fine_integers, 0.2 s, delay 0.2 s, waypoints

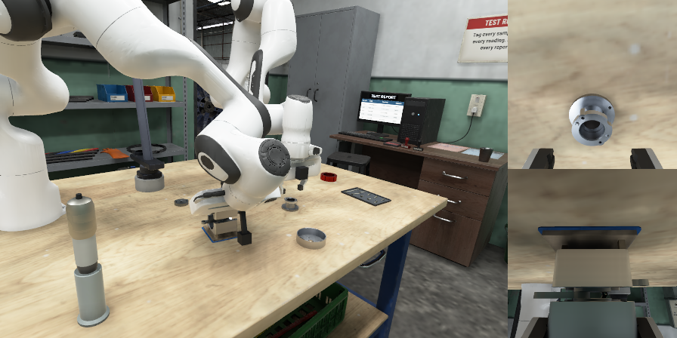R 447 11 81, -74 17 -66, -23 -97 0, 63. L 421 289 68, 0 0 -100, 17 99 1, 62. Camera 1004 -402 389, -71 64 -28, 66 75 5
44736,1109,8076,-27567,3268,12591,6278,42134,28853,6822,2612,31282,77,6200

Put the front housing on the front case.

44736,1109,7476,-27556,3307,12561,5275,42134,28853,5822,2484,31259,63,6200
